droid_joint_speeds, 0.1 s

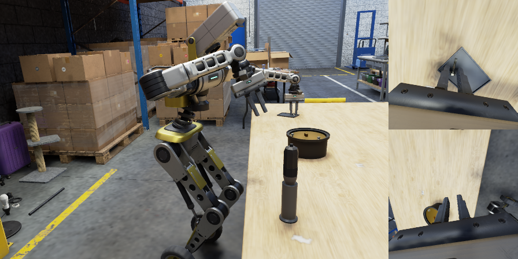R joints 116 76 -94 126 -91 88 -71, 408 -300 235, 43 0 -91, -78 -50 -37, 19. L joints 65 79 -76 62 -82 79 89, 394 588 18, 3 -11 -99, -96 -29 0, 19. Torso joints 318. Base. Camera 649 -1258 467, -44 85 -28, 89 45 -6

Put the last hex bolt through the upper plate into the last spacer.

[0.00, 0.00, 0.00, 0.00, 0.00, 0.00, 0.00, 0.83, 0.00, 0.00, 0.00, 0.00, 0.00, 0.00, 0.00, 0.86, 0.000, 0.000, 0.000, 0.00]
